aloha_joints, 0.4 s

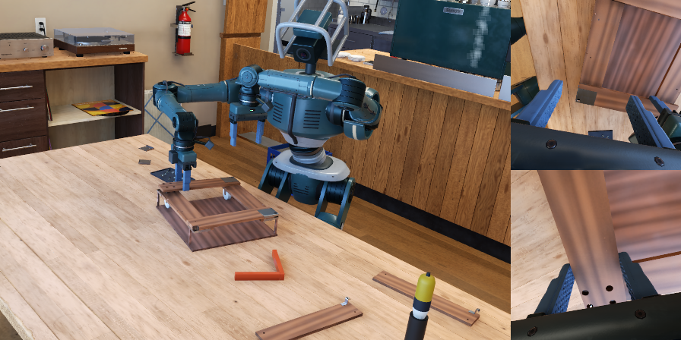R joints 85 49 -88 101 -93 89 -95, 468 -230 89, 0 0 -100, 56 83 0, 55. L joints 114 6 -91 91 -66 91 -39, 379 -56 252, 0 0 -100, 83 -56 0, 80. Torso joints 309. Base. Camera 1882 700 803, -84 -40 -36, -46 89 8
[1.983, 0.106, -1.595, 1.587, -1.158, 1.582, -0.683, 0.73, 1.486, 0.863, -1.544, 1.758, -1.627, 1.548, -1.650, 0.50, 0.309, 0.000, 0.000, 0.000]

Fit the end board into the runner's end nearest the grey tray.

[1.975, 0.107, -1.601, 1.593, -1.165, 1.573, -0.681, 0.73, 1.444, 0.859, -1.510, 1.751, -1.652, 1.555, -1.655, 0.42, 0.312, 0.000, 0.000, 0.000]
